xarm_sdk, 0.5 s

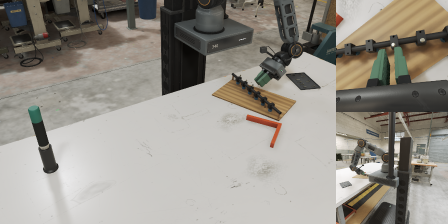R 474 -26 64, -7 -77 -63, -99 13 -6, 12. Base. Camera 1317 -970 732, -71 41 -57, 50 86 -1
arm.set_servo_cartesian([473.9, -26.0, 63.9, -174.8, -50.8, -101.6])
arm.set_gripper_position(109)
base.move(0.0, 0.0, 0.0)

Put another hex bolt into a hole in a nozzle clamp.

arm.set_servo_cartesian([492.8, 59.4, 63.5, -157.6, -22.2, -108.7])
